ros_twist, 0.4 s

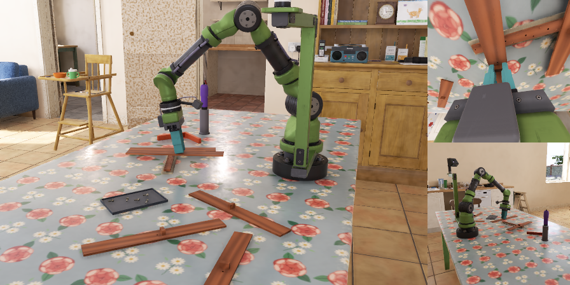R 365 108 68, -17 -5 -98, 28 -96 0, 17. Camera -163 1224 426, 33 -90 -27, -94 -35 0

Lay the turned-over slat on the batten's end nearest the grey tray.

twist: {linear: {x: 0.025, y: 0.051, z: -0.060}, angular: {x: 0.01, y: 0.00, z: 0.16}}
gripper: {position: 0.000}
